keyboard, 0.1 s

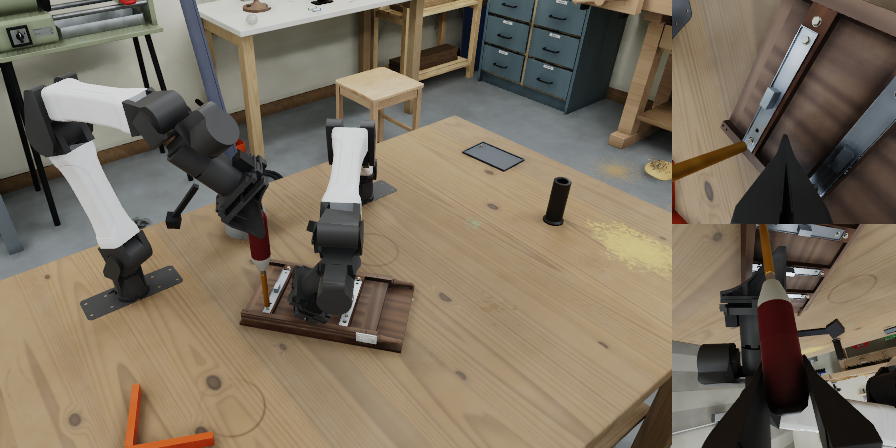R -144 562 792, 70 70 11, -15 0 99, 35. L -100 745 816, -57 82 11, 82 56 9, 0. Camera 782, -1 58 82, 100 2 0

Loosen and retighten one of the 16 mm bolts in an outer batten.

R> f2 w2 x5
